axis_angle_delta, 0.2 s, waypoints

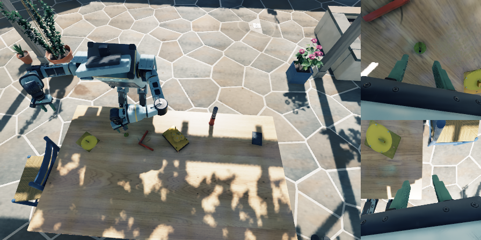R 439 -403 1037, 13 1 -99, 24 -97 3, 47. L 480 90 884, 0 0 -100, 55 -83 0, 52. Base. Camera 1120 568 2187, -50 -3 -86, -7 100 0

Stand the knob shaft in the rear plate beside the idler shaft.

right position: 0.0 0.0 0.0
left position: -0.1 0.2 -3.1; rotation: -0.56 -0.82 0.05 0.2; gripper: 5.3
base: 0.0 0.0 0.0
